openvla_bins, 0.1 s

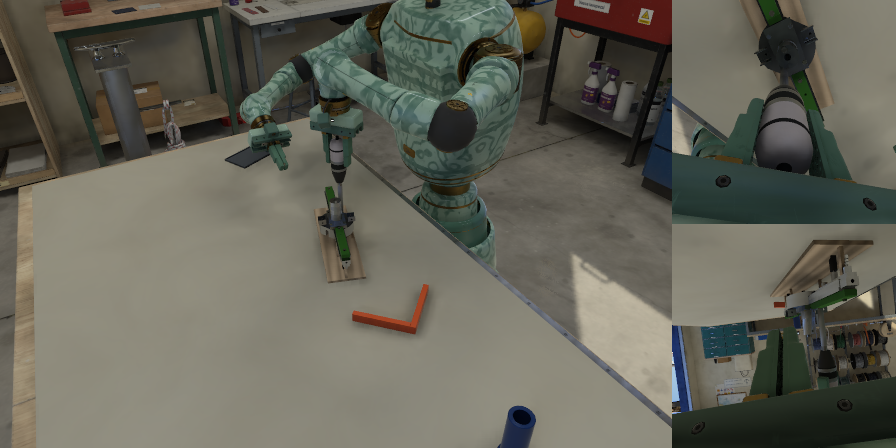R -143 -159 1396, 42 81 -41, 88 -24 41, 2. L 6 -151 1200, 5 81 58, -87 -24 42, 36. Base. Camera 779, -5 -82 -57

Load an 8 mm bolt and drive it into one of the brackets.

128 129 127 128 131 126 0 128 128 128 128 128 128 2 128 128 128
